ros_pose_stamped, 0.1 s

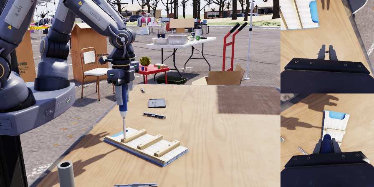R 457 -46 940, -1 -1 -100, 31 95 -1, 30. L 422 171 932, 0 0 -100, -76 64 0, 12. Base. Camera 738 -965 1231, -22 94 -27, 98 22 -4
right_pose: {position: {x: 0.4574, y: -0.0465, z: 0.9402}, orientation: {x: -0.158, y: -0.987, z: 0.004, w: 0.002}}
right_gripper: {position: 0.0304}
left_pose: {position: {x: 0.4219, y: 0.1709, z: 0.9319}, orientation: {x: 0.422, y: -0.907, z: 0.000, w: 0.003}}
left_gripper: {position: 0.0123}
base: {forward: 0.0000, left: 0.0000, turn_left: 0.000}

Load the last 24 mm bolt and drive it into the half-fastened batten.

right_pose: {position: {x: 0.4573, y: -0.0462, z: 0.9375}, orientation: {x: -0.158, y: -0.987, z: 0.001, w: 0.001}}
right_gripper: {position: 0.0000}
left_pose: {position: {x: 0.4221, y: 0.1708, z: 0.9318}, orientation: {x: 0.422, y: -0.907, z: 0.000, w: 0.003}}
base: {forward: 0.0001, left: 0.0000, turn_left: 0.000}
